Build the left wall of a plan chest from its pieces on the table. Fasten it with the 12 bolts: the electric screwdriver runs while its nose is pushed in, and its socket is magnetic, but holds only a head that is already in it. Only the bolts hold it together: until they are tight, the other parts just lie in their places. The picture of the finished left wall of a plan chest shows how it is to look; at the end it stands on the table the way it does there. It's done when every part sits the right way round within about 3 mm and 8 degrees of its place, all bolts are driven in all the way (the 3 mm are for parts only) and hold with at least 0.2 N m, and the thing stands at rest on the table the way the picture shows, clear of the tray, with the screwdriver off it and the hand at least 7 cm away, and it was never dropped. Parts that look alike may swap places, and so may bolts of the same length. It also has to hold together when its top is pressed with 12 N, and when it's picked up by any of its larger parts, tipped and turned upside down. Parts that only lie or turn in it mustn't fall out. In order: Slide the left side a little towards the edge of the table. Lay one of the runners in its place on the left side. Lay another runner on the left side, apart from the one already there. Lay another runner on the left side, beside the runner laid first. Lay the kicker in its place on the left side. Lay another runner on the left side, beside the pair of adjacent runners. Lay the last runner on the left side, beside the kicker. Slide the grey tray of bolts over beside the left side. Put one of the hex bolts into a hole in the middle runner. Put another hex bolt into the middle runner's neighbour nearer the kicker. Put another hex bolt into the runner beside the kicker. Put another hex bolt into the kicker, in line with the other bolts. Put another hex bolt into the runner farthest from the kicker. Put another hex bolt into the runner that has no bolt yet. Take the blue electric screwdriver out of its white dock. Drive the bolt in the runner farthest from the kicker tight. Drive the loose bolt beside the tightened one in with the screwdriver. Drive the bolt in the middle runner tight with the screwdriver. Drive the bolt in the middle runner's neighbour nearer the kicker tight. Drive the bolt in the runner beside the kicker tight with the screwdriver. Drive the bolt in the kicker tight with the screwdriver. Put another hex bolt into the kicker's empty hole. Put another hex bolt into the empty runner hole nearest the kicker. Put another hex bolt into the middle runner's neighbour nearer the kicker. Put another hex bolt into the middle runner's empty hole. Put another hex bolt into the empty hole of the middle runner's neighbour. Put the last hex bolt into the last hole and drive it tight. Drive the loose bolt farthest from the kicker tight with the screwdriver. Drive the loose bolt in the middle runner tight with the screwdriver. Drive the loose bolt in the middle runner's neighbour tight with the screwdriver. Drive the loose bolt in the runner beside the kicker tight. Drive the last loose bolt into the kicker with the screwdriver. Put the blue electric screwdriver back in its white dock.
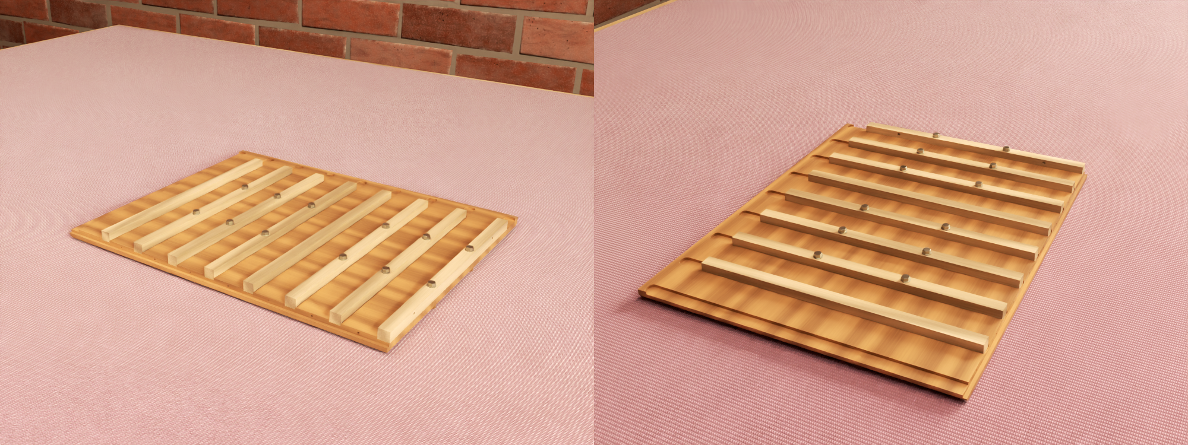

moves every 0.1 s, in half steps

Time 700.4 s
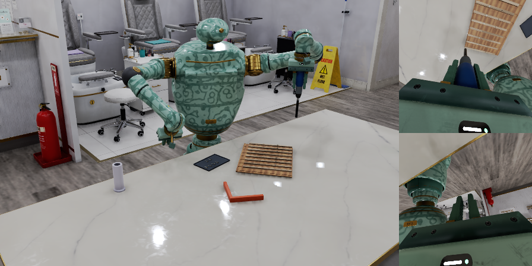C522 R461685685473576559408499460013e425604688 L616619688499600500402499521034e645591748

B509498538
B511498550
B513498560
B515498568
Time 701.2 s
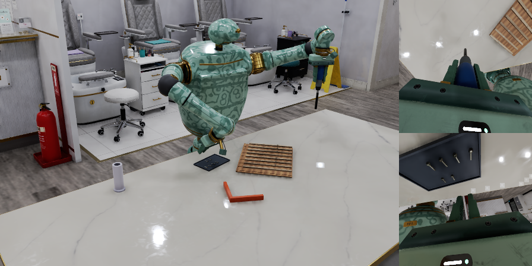C522 R505685661453576545430499429013e469604652 L648620722499600499401499483034e653591786

B513499558
B511499547
B508499534
B504499520
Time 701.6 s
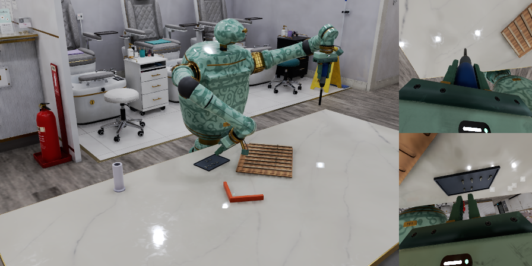C522 R522685658448576539439499420013e489604643 L656620736499600499404499471034e653591802

hold
hold
hold
hold
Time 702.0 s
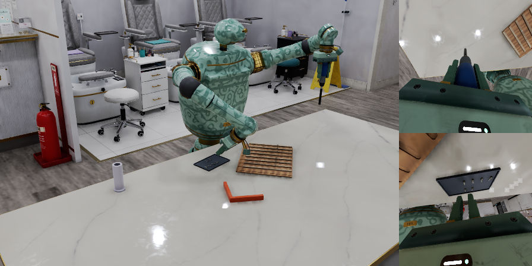C522 R523685658448576539440499420013e491604642 L656619736499600499405499470034e652591804

hold
hold
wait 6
R497506501
R497520503e494524498
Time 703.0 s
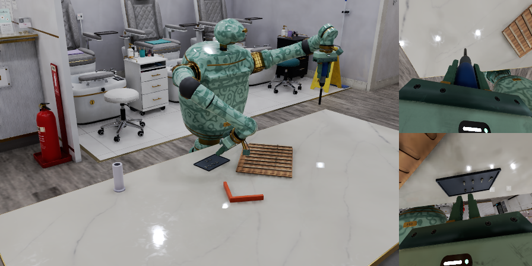C522 R522687658448576539440499420013e491604642 L656619736499600499405499470034e652591804

R494526505500502500500
R495524503
R496516501
hold
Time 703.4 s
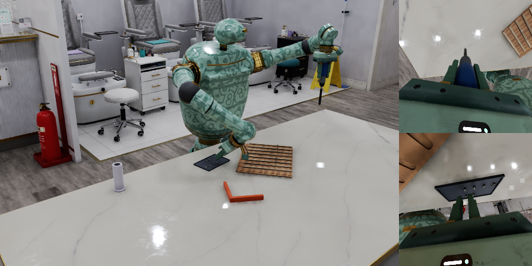C522 R522691658448576539439499421013e490609642 L656619736499600499405499470034e652591804

R500500500
hold
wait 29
R497504501500504500500
R495512503500508500500
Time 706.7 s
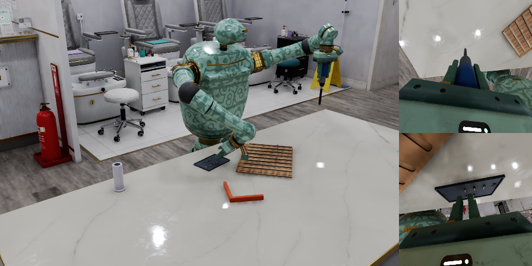C522 R522692658449576540438499422013e490609642 L656619736499600499405499470034e652591804

R493518502500508500500
R493520502500506500500
R495516503500504500500
R497508501
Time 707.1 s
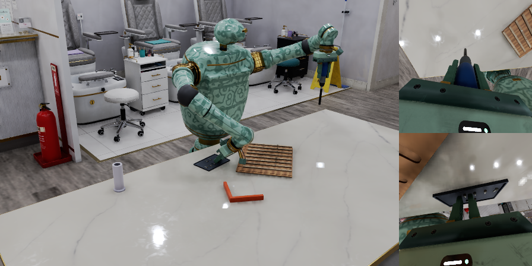C522 R520696658450576542434499425013e489612642 L656619736499600499405499470034e652591804

hold
R497502501
R497502501500500500487
hold
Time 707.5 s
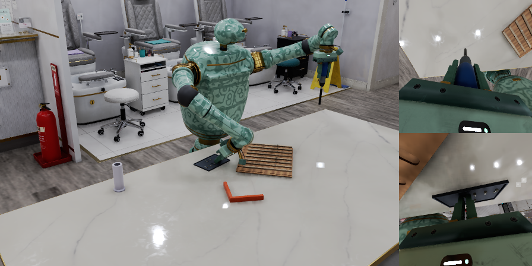C522 R520696658450576542434499425006e489613642 L656619736499600499405499470034e652591804

hold
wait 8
R499498502
R499494502
R499488502
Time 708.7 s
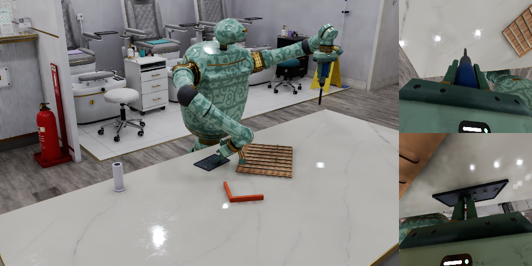C522 R520695658450576542434499425006e489613642 L656619736499600499405499470034e652591804

R498478499
R500468500
R510464507501500498500
R523466520504496495500
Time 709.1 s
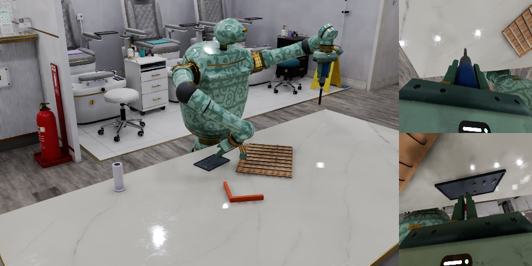C522 R522689660451576542435500424006e488609642 L656619736499600499405499470034e652591804

R545466537510486480500
R564468550521474460500
R576482553529460442500
R579498554530450430500
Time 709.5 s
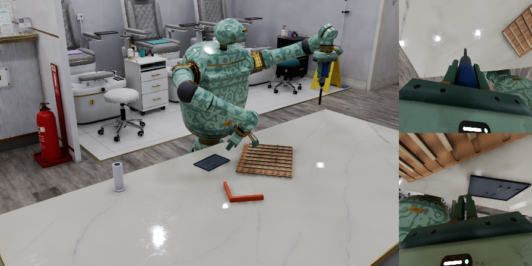C522 R536684670467583545460531414006e489608642 L656619736499600499405499470034e652591804

R584502558529444421500
R588500559525440414500
R590500562519438412500
R590500562511438411500
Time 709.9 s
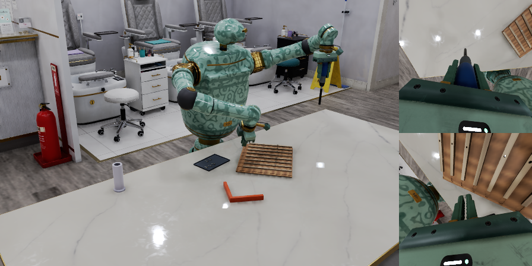C522 R555684683497586551528550418006e489616642 L656619736499600499405499470034e652591804

R590500562505440409500
R588498561499440410500
R581500557493446414500
R568504551490454424500
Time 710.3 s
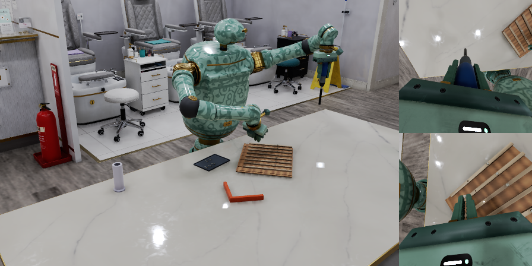C522 R574685695528579555581512442006e491626643 L656619736499600499405499470034e652591804

R544516535493470450500
R520526517496486474500
R506520506
R499510502
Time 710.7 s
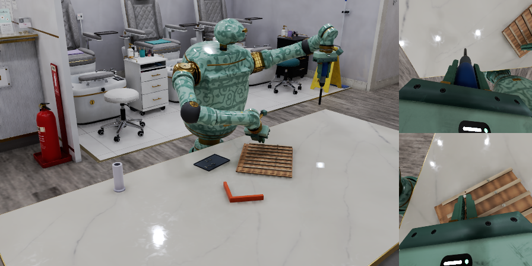C522 R578689699536574556587495451006e492632645 L656619736499600499405499470034e652591804

hold
hold
hold
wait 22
R501498503
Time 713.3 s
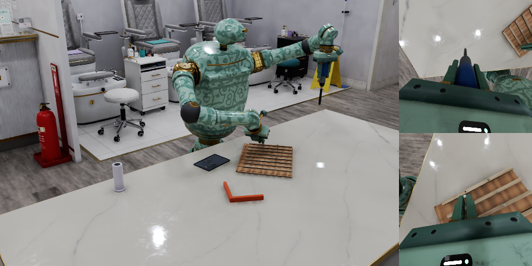C522 R578689699536575556587495451006e492632645 L656619736499600499405499470034e652591804

R505502510499498496500
R509506519498498493500
R508510521497500495500
R508512515497500497500
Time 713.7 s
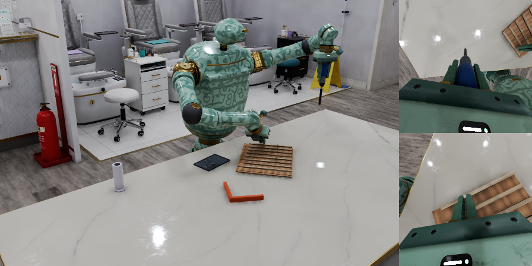C522 R580691702538574555587491452006e493634646 L656619736499600499405499470034e652591804

R504508508499500497500
R501502503
R500500500
hold
R500502500
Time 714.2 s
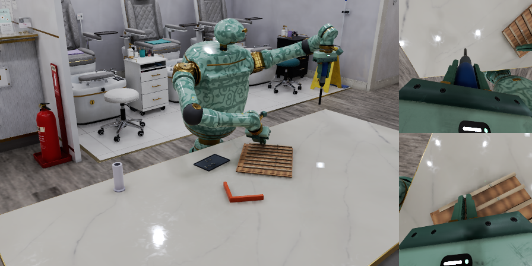C522 R580692703539574555587491452006e494635646 L656619736499600499405499470034e652591804

hold
hold
R500502500
hold
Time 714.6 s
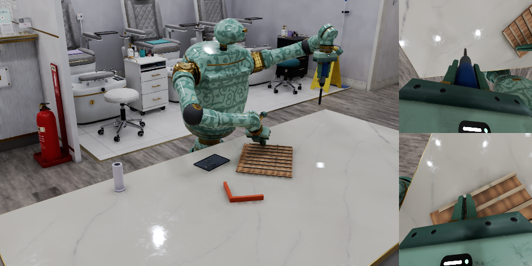C522 R580692703538574555587491452006e494635647 L656619736499600499405499470034e652591804

R500502500
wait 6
R499500502
hold
R497502501
R500502500
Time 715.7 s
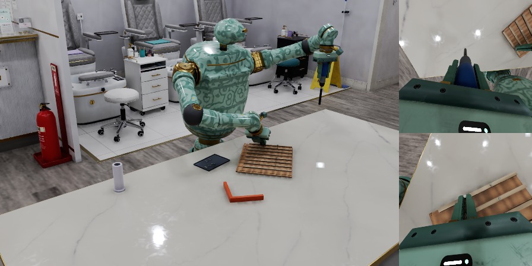C522 R581693703539574555587491452006e494635647 L656619736499600499405499470034e652591804

R500502500500500500514
R499502502500500500507
hold
hold
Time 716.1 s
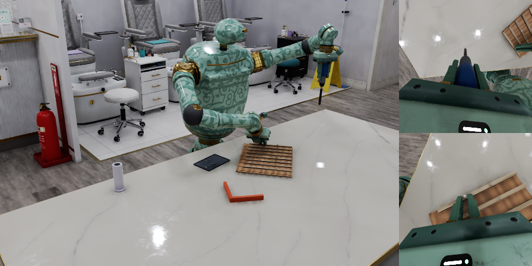C522 R581693703539574555587491452013e494636647 L656619736499600499405499470034e652591804

hold
R499498502
R500492500
R500478500
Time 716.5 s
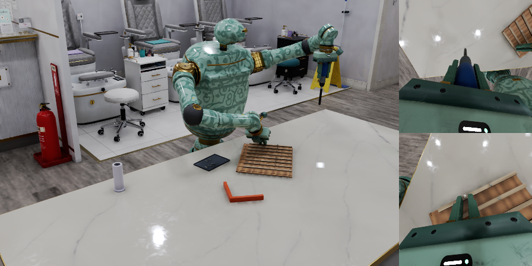C522 R581693703538574555587491452013e494635647 L656620736499600499405499470034e652591804

R499468497499502502500
R487476489502508513500
R469492480504516526500
R447500462507526544500
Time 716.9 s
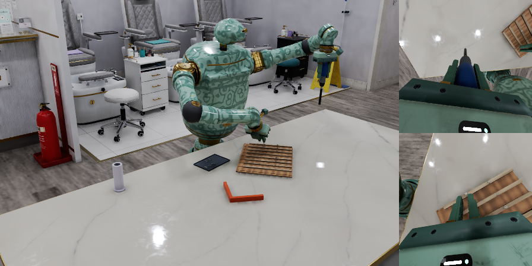C522 R578688700534577554584500446013e493631645 L656619736499600499405499470034e652591804

R431500447508536561500
R419500437506542569500
R413498431503544570500
R410494432497544570500
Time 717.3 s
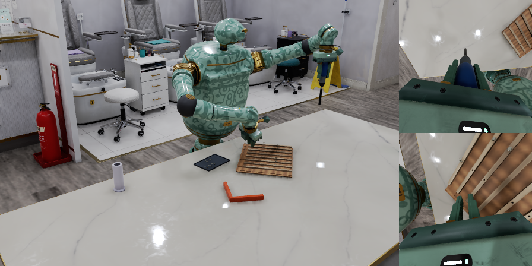C522 R561688687511585551555537425013e487623643 L656619736499600499405499470034e652591804

R412492434492546571500e490448493
R412496433489546570500
R410498432484546570500
R412496433480546569500
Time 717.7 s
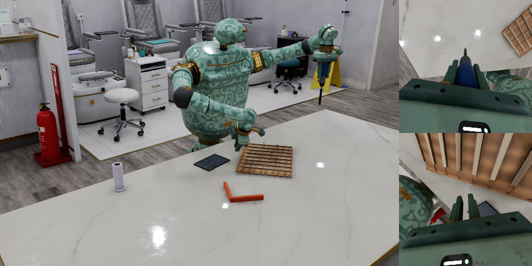C522 R542687672483587545502546411013e484614641 L656620736499600499405499470034e652591804

R416492434475546567500
R418492434471544566500
R419494437468540563500
R434506450471532552500
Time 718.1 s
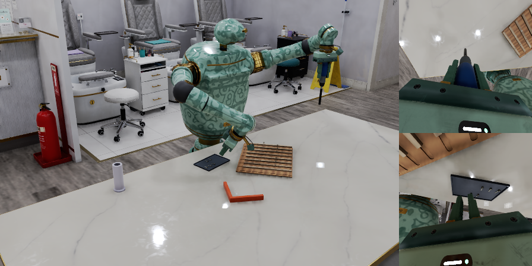C522 R524686658456581539455518412013e485607641 L656619736499600499405499470034e652591804

R454518465478522537500
R475524480487512521500
R490524493
R497516501
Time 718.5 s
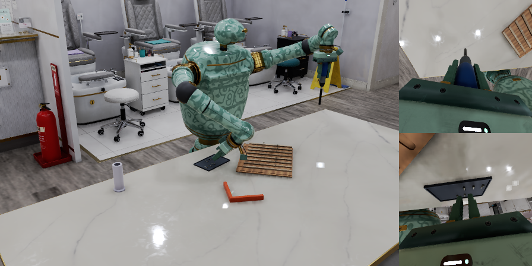C522 R518691653446576536444500417013e488609642 L656619736499600499405499470034e652591804

hold
R500500500
hold
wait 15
R497502503
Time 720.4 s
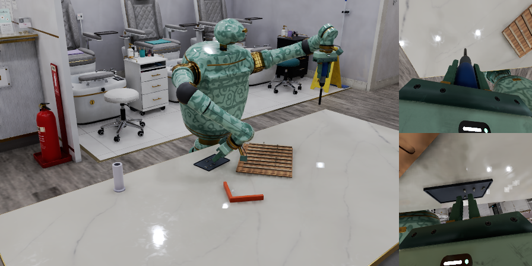C522 R518691653446576536444500417013e488610642 L656619736499600499405499470034e652591804

R492510506
R489516507500502500500
R491518503
R493516502
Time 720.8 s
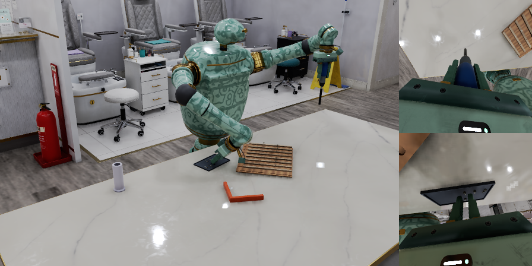C522 R516695654446576537444500417013e487612641 L656619736499600499405499470034e652591804

R497510501
hold
R500500500
R498500499500500500487
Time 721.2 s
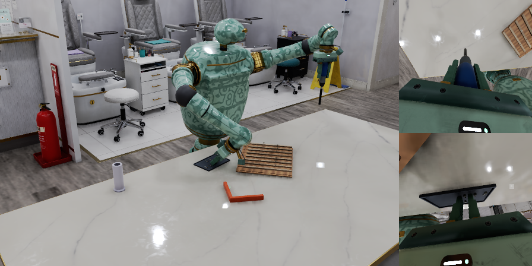C522 R516696654446576537443500418013e487613642 L656619736499600499405499470034e652591804

hold
hold
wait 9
R499496502
R499490502
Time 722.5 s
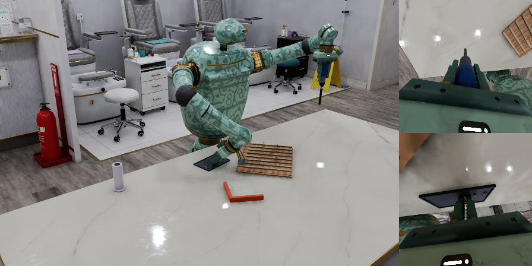C522 R516696654446576537443500418006e487613641 L656619736499600499405499470034e652591804

R500478500
R500468500
R509464505500498500500
R520464515503496497500
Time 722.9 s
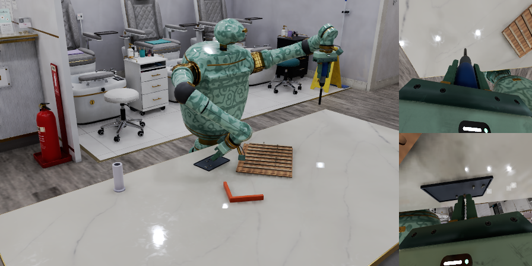C522 R517690654446576536444500417006e486609641 L656619736499600499405499470034e652591804

R545464529512488483500
R566468542521478467500
R577480549529466448500
R580494552536454434500
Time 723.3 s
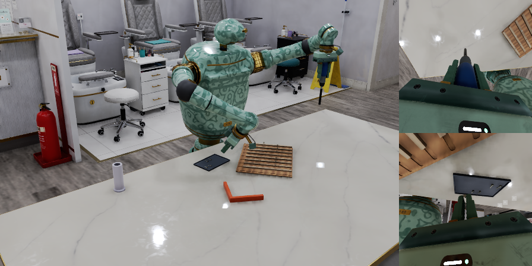C522 R530684663458582539461523411006e488607642 L656619736499600499405499470034e652591804

R584502552535448423500
R590504554530444417500
R592500554523442415500
R592498554517442413500
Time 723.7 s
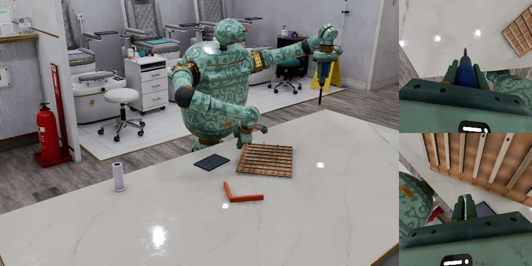C522 R549684674490588547523548415006e486615641 L656619736499600499405499470034e652591804

R593496552511442411500
R593496550505444411500
R589498549499450416500e506544506
R577504547494456425500
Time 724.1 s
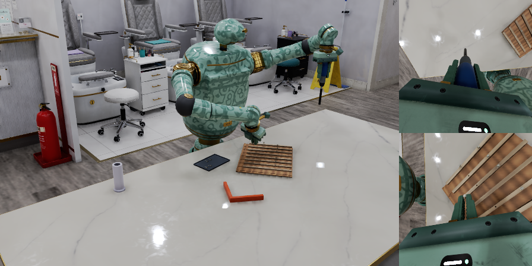C522 R569684685523581554578518439006e487624643 L656619736499600499405499470034e652591804

R552516533496470446500
R526526519496486472500
R508522509497496489500
R501510504
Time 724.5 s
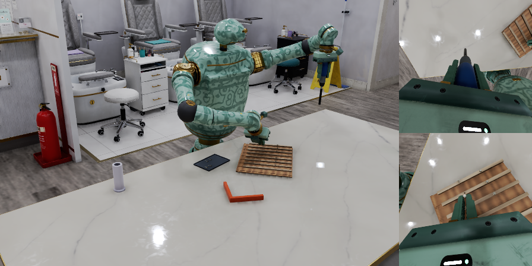C522 R577688690536575556587495451006e489631644 L656619736499600499405499470034e652591804

R499502502501500498500
hold
hold
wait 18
R503502505
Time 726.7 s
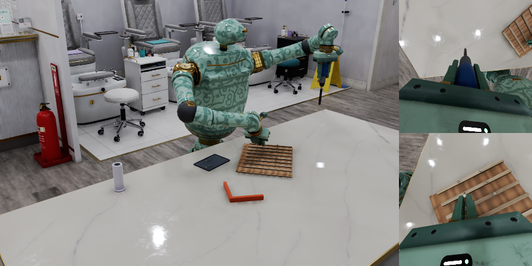C522 R577688690536574556587494451006e488631644 L656619736499600499405499470034e652591804

R506508514
R508512521498500499500
R507512519
R505510512
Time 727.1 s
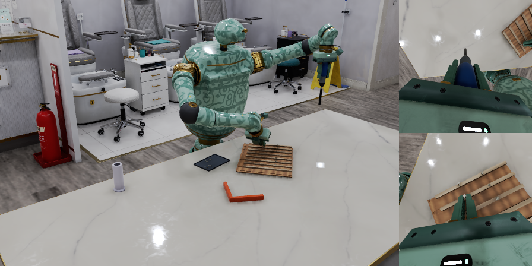C522 R578691693536575556587494452006e491633645 L656619736499600499405499470034e652591804

hold
R498502499
hold
R498500499
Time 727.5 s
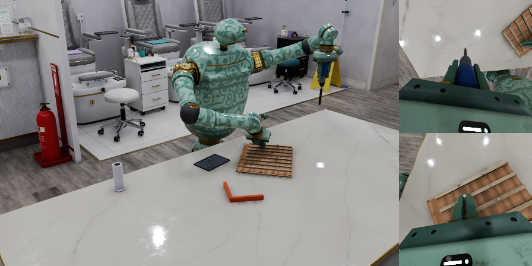C522 R579692694536575556587494452006e491633645 L656619736499600499405499470034e652591804

R500500500
R500502500
R498502499
R498502499
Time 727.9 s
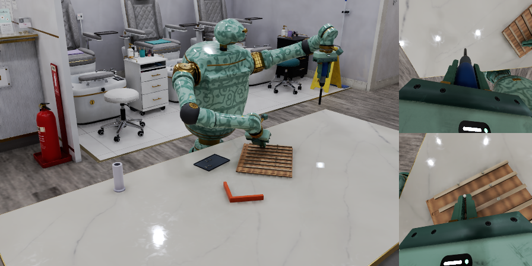C522 R579692694536575556587494452006e491634645 L656619736499600499405499470034e652591804

hold
R497504501
hold
hold
hold
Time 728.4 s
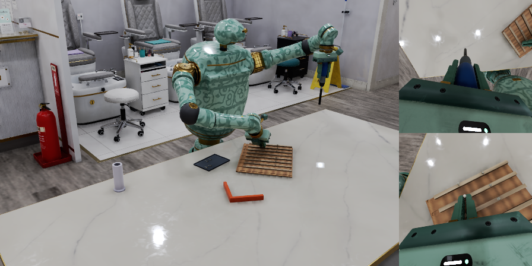C522 R579692694537574556587493452006e491634645 L656619736499600499405499470034e652591804

hold
hold
R497502501
R497498501
R497494501
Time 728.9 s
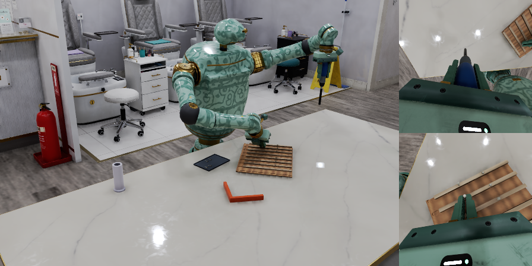C522 R578692694536575556587494451006e491634645 L656620736499600499405499470034e652591804

hold
R499498502
hold
R500502500
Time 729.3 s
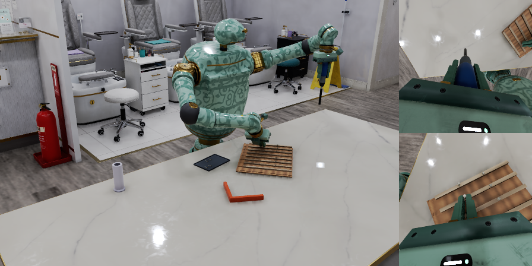C522 R578692694536575556587494452006e491633645 L656619736499600499405499470034e652591804

hold
R497500501
R497502501
hold
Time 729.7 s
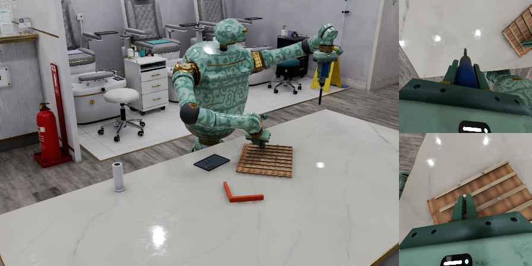C522 R578692694536575556587494452006e491634645 L656619736499600499405499470034e652591804

R497502501
hold
R499502502
hold
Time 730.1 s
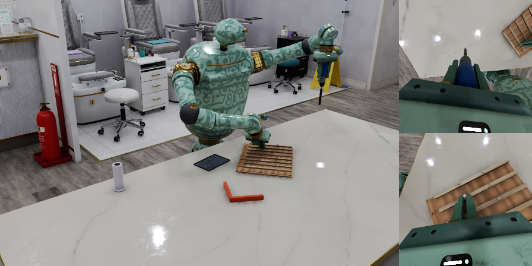C522 R578693694536575556587494451006e491634645 L656619736499600499405499470034e652591804

hold
hold
hold
hold
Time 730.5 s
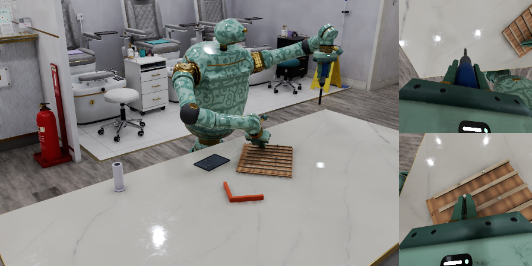C522 R578693694536575556587494452006e491634645 L656619736499600499405499470034e652591804

hold
hold
hold
hold
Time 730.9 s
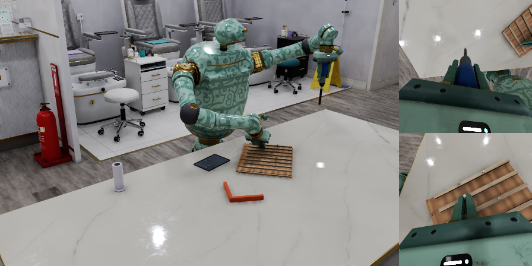C522 R578693694536575556587494452006e491634645 L656619736499600499405499470034e652591804

hold
hold
hold
hold
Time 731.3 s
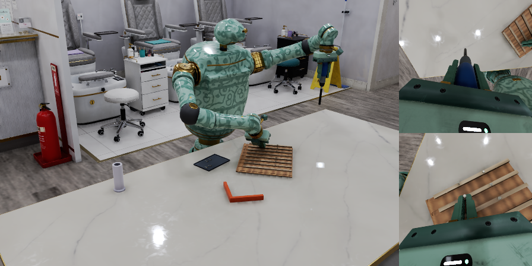C522 R578693694536575556587494452006e491634645 L656619736499600499405499470034e652591804

hold
hold
hold
hold
hold
